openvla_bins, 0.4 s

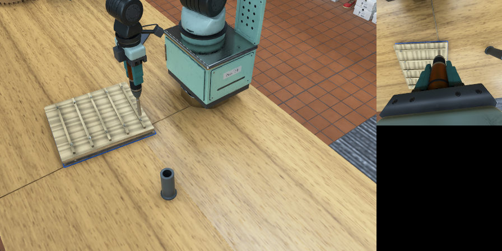R -161 -147 1080, 1 69 73, 57 59 -57, 35. Camera 912, -1 -69 -73

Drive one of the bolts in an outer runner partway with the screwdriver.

124 135 136 128 133 123 1
